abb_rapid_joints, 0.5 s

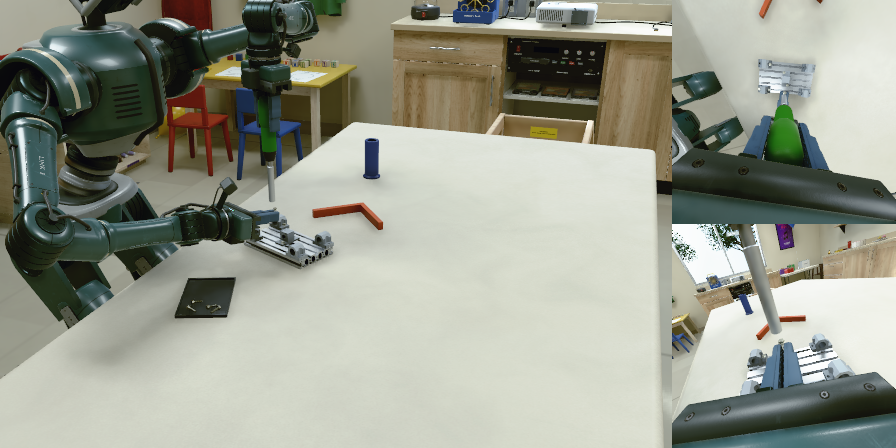R joints 47 45 -90 115 -60 -10 -69, 397 24 92, 42 89 -17, 91 -42 0, 3. L joints 105 20 -84 100 106 -99 -38, 397 28 292, 0 0 -100, 87 -50 0, 36. Torso joints 355. Base. Camera 1052 -1245 682, -34 85 -39, 93 37 -1
T_ROB_R: MoveAbsJ [46.7,45.5,-89.6,115.1,-60.1,-10.2,-68.9], vmax, fine, tool0;
T_ROB_R: g_MoveTo 2.8;
T_ROB_L: MoveAbsJ [105.3,20.2,-83.7,100.2,106.1,-98.6,-37.7], vmax, fine, tool0;
T_ROB_L: g_MoveTo 36.2;
Set_torso [354.6];
Set_base [0.0,0.0,0.0];

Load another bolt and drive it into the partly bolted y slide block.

T_ROB_R: MoveAbsJ [49.2,45.5,-93.5,117.1,-56.0,-16.3,-71.9], vmax, fine, tool0;
T_ROB_R: g_MoveTo 0.0;
T_ROB_L: MoveAbsJ [105.3,20.4,-83.6,100.4,106.1,-98.5,-37.7], vmax, fine, tool0;
T_ROB_L: g_MoveTo 26.2;
